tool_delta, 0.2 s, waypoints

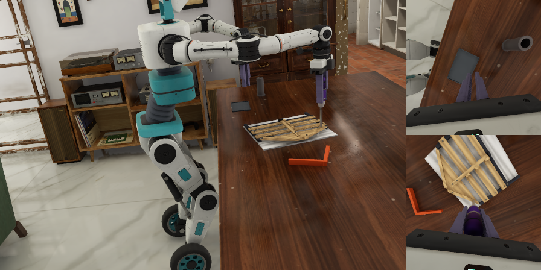R 418 511 1515, -1 100 -1, 57 1 82, 35. L 159 548 2008, 0 100 0, 85 0 53, 12. Base. Camera 663, -5 37 93, 99 13 0

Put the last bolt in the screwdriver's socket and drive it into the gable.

R501500502500500500465 L500500500 B500500500
